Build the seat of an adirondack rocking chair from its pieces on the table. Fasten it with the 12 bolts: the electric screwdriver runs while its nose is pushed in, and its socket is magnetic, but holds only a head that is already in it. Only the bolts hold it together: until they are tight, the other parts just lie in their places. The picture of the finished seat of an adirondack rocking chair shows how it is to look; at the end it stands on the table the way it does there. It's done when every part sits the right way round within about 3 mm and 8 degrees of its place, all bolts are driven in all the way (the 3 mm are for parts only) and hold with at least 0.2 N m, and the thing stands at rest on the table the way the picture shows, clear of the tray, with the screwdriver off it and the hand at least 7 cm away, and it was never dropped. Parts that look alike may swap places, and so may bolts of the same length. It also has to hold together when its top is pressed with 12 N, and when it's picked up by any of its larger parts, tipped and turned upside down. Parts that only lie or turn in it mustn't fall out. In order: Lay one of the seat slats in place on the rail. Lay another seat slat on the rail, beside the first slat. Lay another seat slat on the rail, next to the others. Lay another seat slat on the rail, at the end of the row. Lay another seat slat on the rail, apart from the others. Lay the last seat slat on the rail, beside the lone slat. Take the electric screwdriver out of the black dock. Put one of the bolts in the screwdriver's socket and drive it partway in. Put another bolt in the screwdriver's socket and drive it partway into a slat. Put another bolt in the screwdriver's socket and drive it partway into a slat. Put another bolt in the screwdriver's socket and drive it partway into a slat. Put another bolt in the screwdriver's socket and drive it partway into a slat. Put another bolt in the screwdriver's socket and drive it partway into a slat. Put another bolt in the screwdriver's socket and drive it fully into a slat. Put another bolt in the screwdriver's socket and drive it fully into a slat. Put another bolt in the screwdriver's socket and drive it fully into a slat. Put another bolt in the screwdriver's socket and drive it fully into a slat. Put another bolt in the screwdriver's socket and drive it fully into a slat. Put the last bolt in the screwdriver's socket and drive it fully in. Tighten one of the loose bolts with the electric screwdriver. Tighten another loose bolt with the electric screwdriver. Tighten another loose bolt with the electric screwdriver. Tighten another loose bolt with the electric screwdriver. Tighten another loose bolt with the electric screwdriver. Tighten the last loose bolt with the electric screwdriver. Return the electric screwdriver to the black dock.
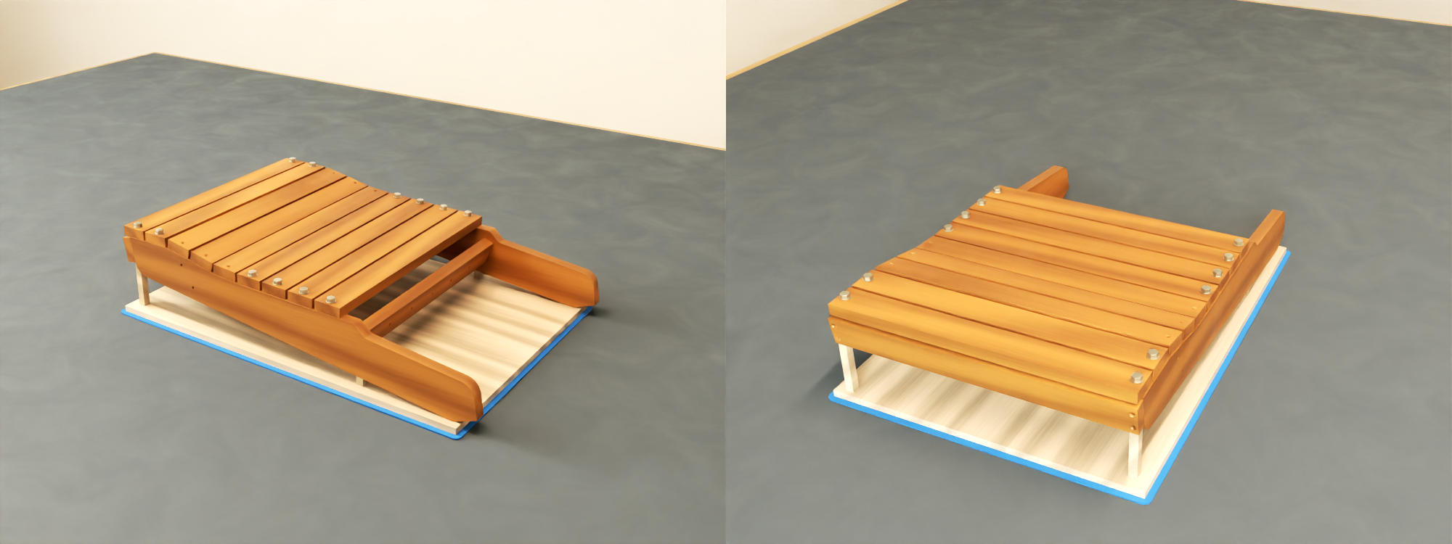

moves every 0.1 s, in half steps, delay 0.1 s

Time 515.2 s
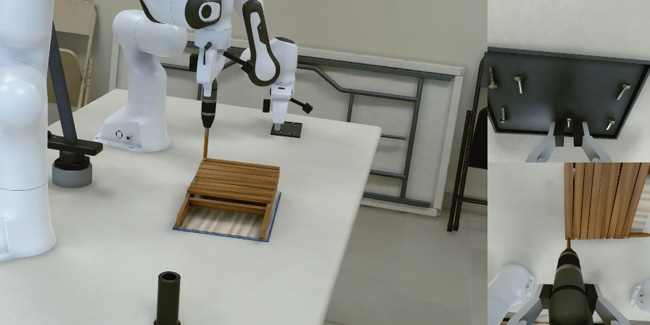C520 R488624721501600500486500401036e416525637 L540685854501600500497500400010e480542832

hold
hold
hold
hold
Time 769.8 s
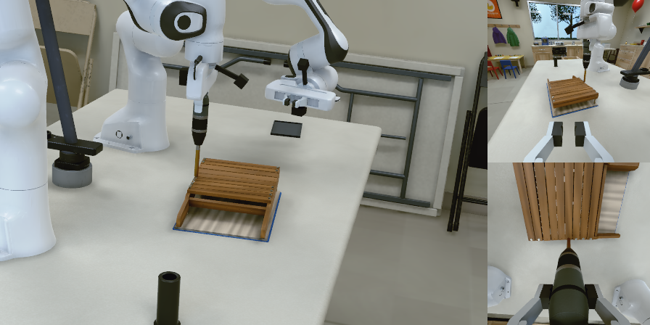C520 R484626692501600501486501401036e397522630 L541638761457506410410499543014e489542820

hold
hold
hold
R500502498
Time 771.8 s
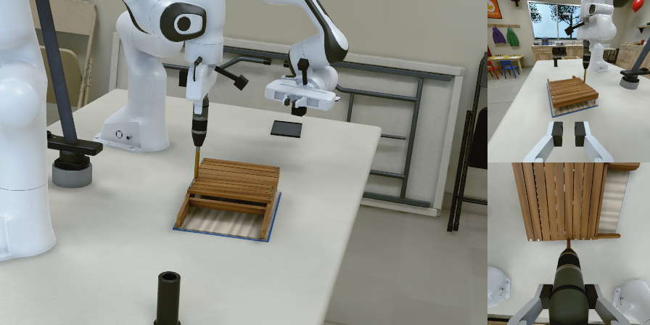C520 R484627692501600501486501401036e398522630 L541638761457506410410499543014e489542820

hold
hold
R500504500
hold
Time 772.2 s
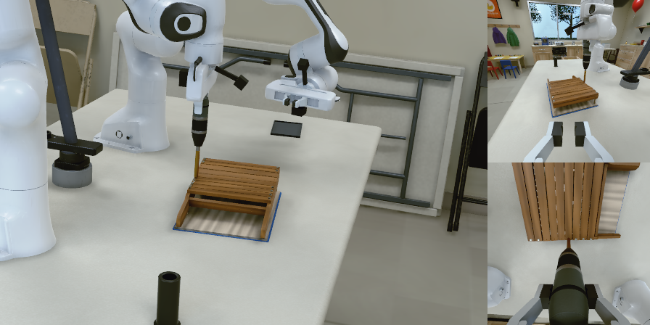C520 R484627692501600501486501401036e398522630 L541638761457506410410499543014e489542820

R500506500
hold
R502506500
hold
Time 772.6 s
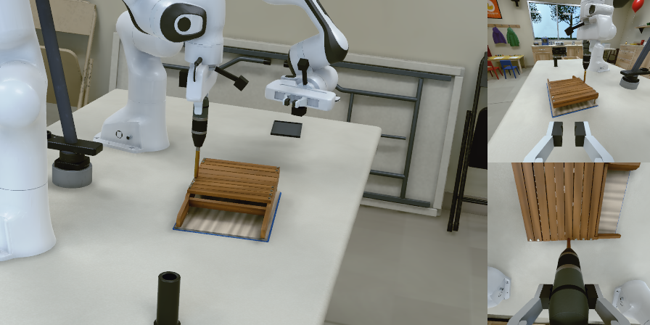C520 R484628692501600501486501401036e398522630 L541638761457506410410499543014e489542820

R500506500
hold
hold
hold
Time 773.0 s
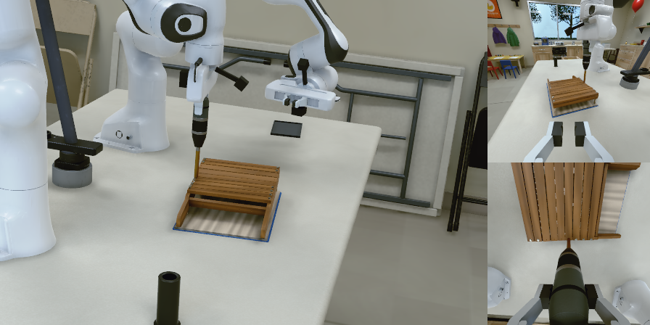C520 R484628693500600500486501401036e398522630 L541638761457506410410499543014e489542820

hold
hold
R500506500
hold
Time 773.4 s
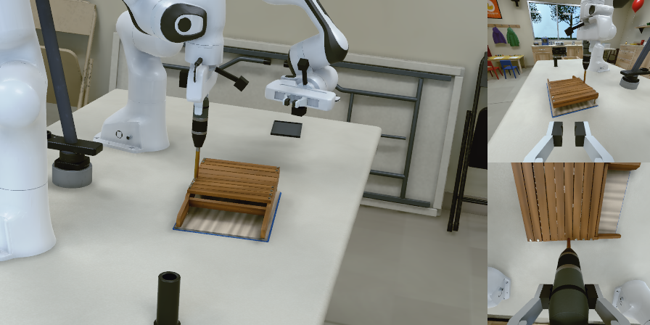C520 R484628693500600500486501401036e398522630 L541638761457506410410499543014e489542820

hold
hold
hold
R500506500
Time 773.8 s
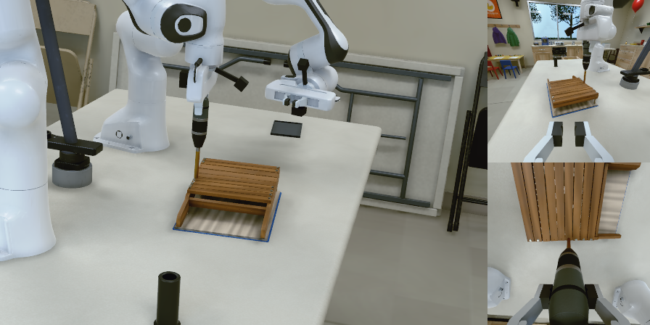C520 R484628693500600500487500401036e399522630 L541638761457506410410499543014e489542820

hold
hold
hold
hold
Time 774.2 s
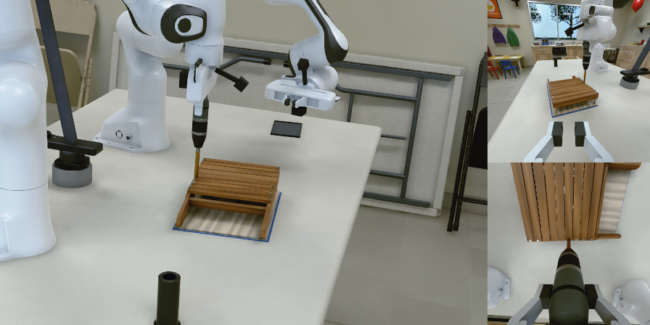C520 R484628693500600500486500401036e399522630 L541638761457506410410499543014e489542820

hold
hold
hold
hold
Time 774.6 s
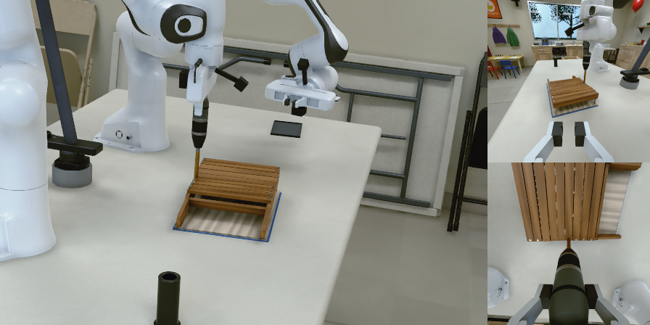C520 R484628693500600500487500401036e399522630 L541638761457506410410499543014e489542820

hold
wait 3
R500500500
R500496500
R500500500
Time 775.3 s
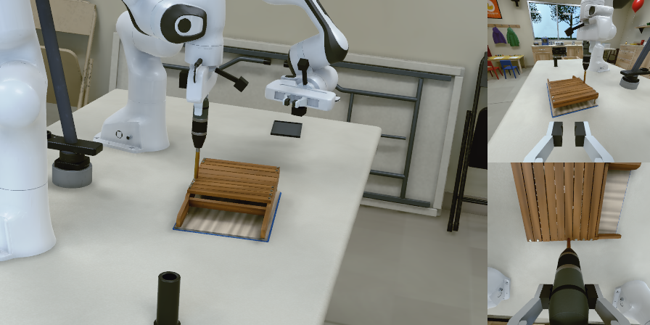C520 R484628693500600500487501401036e398522630 L541638761457506410410499543014e489542820

R500508500
hold
hold
R500500500
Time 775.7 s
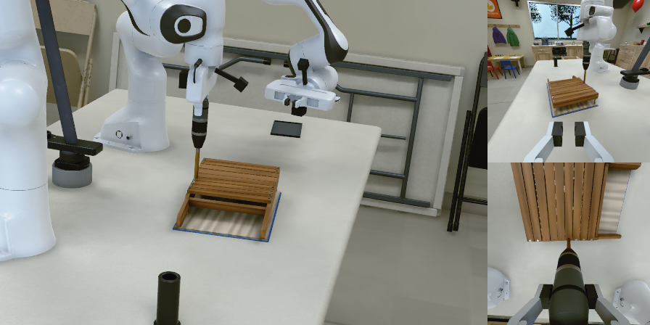C520 R484628693501600501487501401036e399522630 L541638761457506410410499543014e489542820

R500496500
R500496500
hold
hold
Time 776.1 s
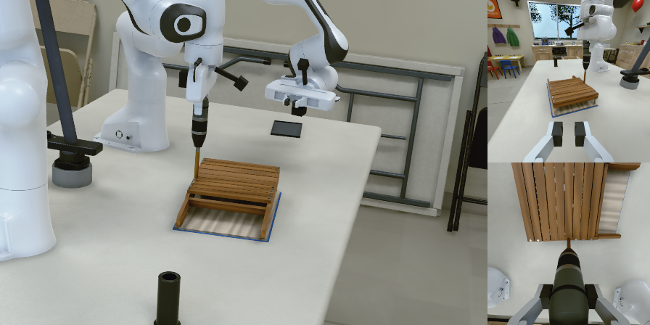C520 R484628692501600501486501401036e398522630 L541638761457506410410499543014e489542820

hold
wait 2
R500496500
R500488500
R500478496
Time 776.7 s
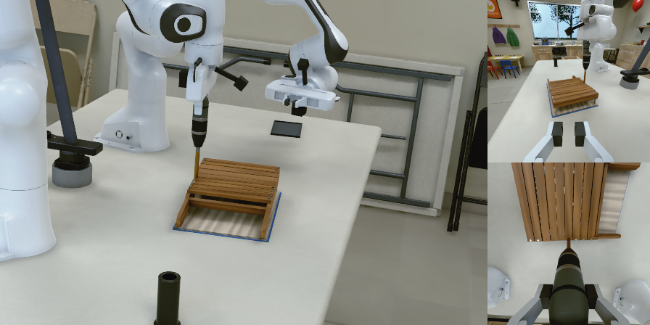C520 R484628692501600501486501401036e398522630 L541638761457506410410499543014e489542820

R499474488
R499482482e474500499
R497492478
R497496480
